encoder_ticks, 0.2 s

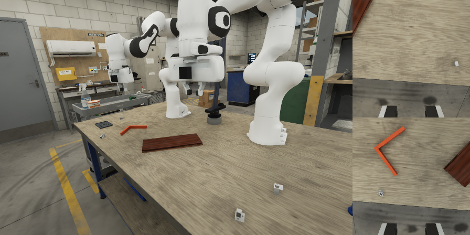R joints -2 -11 15 135 3 57 5, 514 -256 1057, -4 0 -100, -10 100 0, 30. L joints 2 -15 7 138 2 57 13, 510 287 1078, 2 0 -100, -9 100 0, 30. Camera 923 667 1168, -62 -72 -30, -74 67 -7
2022,1927,2216,3586,2087,2702,2100,30,2076,1874,2124,3615,2072,2693,2192,30

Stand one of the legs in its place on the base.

2007,2005,2199,3564,2061,2662,2046,30,2051,1918,2104,3646,2055,2609,2187,30
